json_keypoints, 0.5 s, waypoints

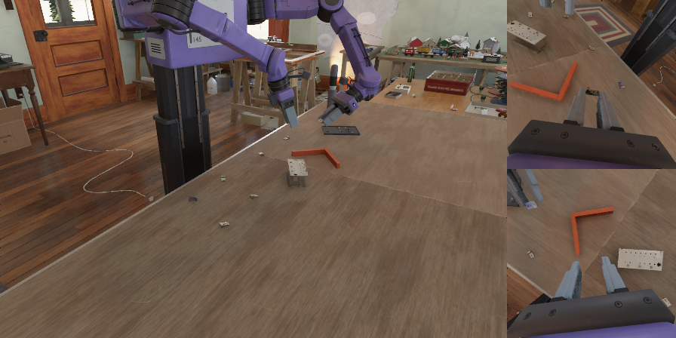R 429 88 150, 17 30 -94, 87 -50 0, 38. L 416 288 105, -37 -68 -63, -90 44 4, 23. Base. Camera 1161 -746 524, -66 60 -45, 67 74 0
{"right": {"points": [408.4, 52.8, 263.0, 403.6, 102.9, 150.2, 454.1, 73.8, 150.2]}, "left": {"points": [460.3, 370.5, 180.5, 397.1, 297.7, 105.8, 435.6, 278.9, 103.9]}, "base": [0.0, 0.0, 0.000]}

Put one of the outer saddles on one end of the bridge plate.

{"right": {"points": [409.1, 52.7, 262.5, 404.2, 102.7, 149.8, 454.8, 73.7, 149.7]}, "left": {"points": [499.2, 269.3, 170.1, 437.0, 179.2, 120.0, 454.9, 169.3, 119.7]}}
